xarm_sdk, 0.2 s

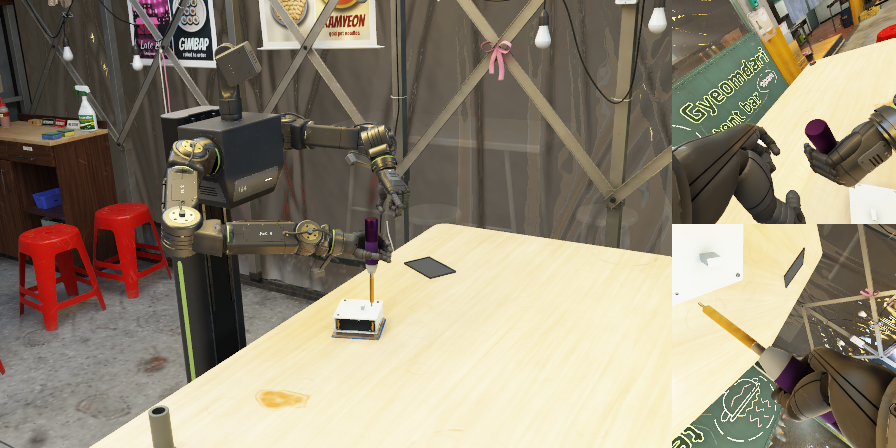R 636 -135 216, 97 6 -23, -8 99 -9, 0, tips 11 41 100, 17 39 104, 3 37 102, -10 38 102, -23 39 90. L 607 -76 300, -4 -13 -99, -89 46 -3, 30, tips 12 -9 91, 13 -69 91, 5 -36 62, -8 -34 56, -18 -33 50. Base. Camera 1445 -1531 837, -54 78 -31, 83 55 -5
right.set_servo_cartesian([636.3, -135.3, 216.3, -159.5, 75.8, -155.5])
right.set_gripper_position(0)
right.move_thumb(11.5, 41.1, 100.2)
right.move_index(17.5, 38.7, 103.8)
right.move_middle(2.8, 37.3, 101.8)
right.move_ring(-10.5, 37.9, 102.1)
right.move_little(-23.1, 39.4, 90.5)
left.set_servo_cartesian([606.8, -76.2, 299.7, -178.2, -7.8, -117.5])
left.set_gripper_position(322)
left.move_thumb(12.4, -9.5, 90.8)
left.move_index(12.8, -68.9, 91.0)
left.move_middle(5.5, -36.3, 62.2)
left.move_ring(-8.0, -34.1, 55.7)
left.move_little(-17.9, -33.1, 50.1)
base.move(0.0, 0.0, 0.0)

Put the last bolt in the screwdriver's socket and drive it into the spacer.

right.set_servo_cartesian([638.6, -137.8, 201.4, -156.7, 75.2, -152.3])
right.set_gripper_position(5)
right.move_thumb(21.4, 65.8, 84.3)
right.move_index(15.6, 18.3, 91.6)
right.move_middle(4.0, 33.2, 99.4)
right.move_little(-23.8, 38.2, 90.2)
left.set_servo_cartesian([600.1, -84.3, 338.5, -179.8, -0.6, -120.4])
left.set_gripper_position(320)
left.move_index(13.1, -68.4, 91.5)
left.move_middle(5.5, -36.8, 61.7)
left.move_ring(-8.0, -34.0, 55.3)
left.move_little(-17.9, -33.2, 49.5)
